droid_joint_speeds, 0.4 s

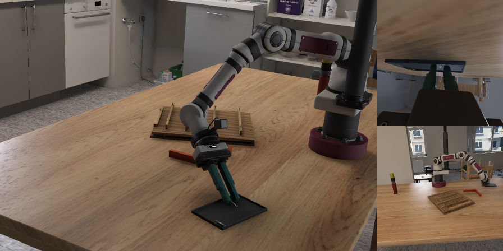R joints -55 73 66 43 77 24, 117 521 17, -69 45 -57, -54 -84 0, 13. Camera -309 1556 567, 44 -84 -32, -87 -49 6

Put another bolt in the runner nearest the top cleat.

[0.00, 0.00, 0.01, 0.01, 0.01, -0.01, 0.89]
